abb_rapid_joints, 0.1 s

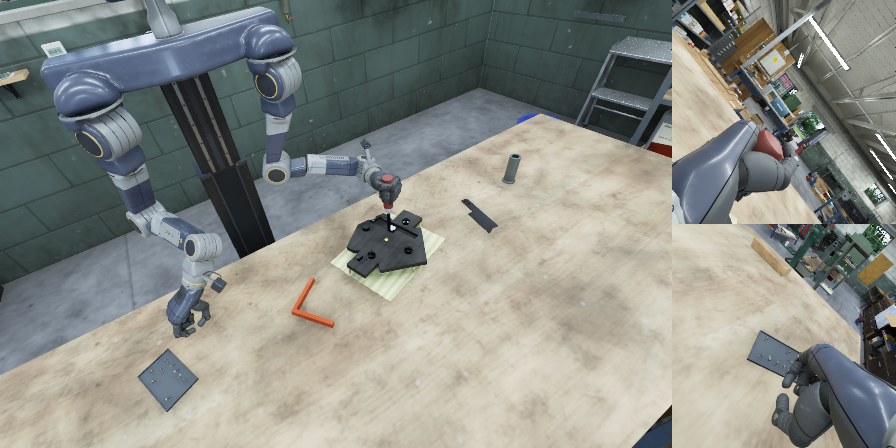R joints -39 -13 17 106 -35 -96 95, 337 -253 91, 4 -2 -100, 25 -97 3, 1, tips 18 35 107, 19 59 108, 6 43 74, -10 41 65, -21 39 60. L joints 34 -13 31 86 109 -83 -18, 352 340 247, 64 -76 11, -76 -65 -11, 0, tips 36 -63 102, 19 -34 73, 5 -33 72, -9 -29 67, -21 -29 65. Torso joints 684. Base. Camera 941 -76 829, -67 30 -68, 50 86 -12
T_ROB_R: MoveAbsJ [-38.8,-12.7,16.6,105.6,-35.4,-96.3,95.5], vmax, fine, tool0;
T_ROB_R: g_MoveTo 0.7;
T_ROB_R: Set_thumb [17.5,35.2,106.5];
T_ROB_R: Set_index [18.5,58.6,108.1];
T_ROB_R: Set_middle [5.8,43.0,73.8];
T_ROB_R: Set_ring [-10.0,40.8,65.5];
T_ROB_R: Set_little [-21.3,39.2,59.7];
T_ROB_L: MoveAbsJ [34.1,-12.6,31.4,85.7,108.6,-82.5,-17.9], vmax, fine, tool0;
T_ROB_L: g_MoveTo 0.0;
T_ROB_L: Set_thumb [36.2,-63.4,102.2];
T_ROB_L: Set_index [19.5,-34.3,72.9];
T_ROB_L: Set_middle [5.5,-33.3,72.0];
T_ROB_L: Set_ring [-8.9,-29.4,66.8];
T_ROB_L: Set_little [-20.9,-28.6,65.4];
Set_torso [684.1];
Set_base [0.0,0.0,0.0];

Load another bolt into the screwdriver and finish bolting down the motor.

T_ROB_R: MoveAbsJ [-35.4,-8.9,17.4,99.3,-37.6,-99.4,106.5], vmax, fine, tool0;
T_ROB_R: g_MoveTo 0.3;
T_ROB_R: Set_thumb [17.6,35.1,106.9];
T_ROB_R: Set_index [18.4,58.3,108.0];
T_ROB_R: Set_middle [5.7,43.2,73.5];
T_ROB_R: Set_ring [-10.0,41.0,64.9];
T_ROB_R: Set_little [-20.8,39.3,59.2];
T_ROB_L: MoveAbsJ [34.2,-12.6,31.2,84.6,109.2,-82.6,-18.0], vmax, fine, tool0;
T_ROB_L: g_MoveTo 0.5;
T_ROB_L: Set_thumb [33.5,-66.4,101.5];
T_ROB_L: Set_index [21.7,-43.3,55.0];
T_ROB_L: Set_middle [6.3,-44.4,54.2];
T_ROB_L: Set_ring [-9.9,-43.3,54.7];
T_ROB_L: Set_little [-21.8,-39.5,47.6];
Set_base [-0.1,0.0,0.0];
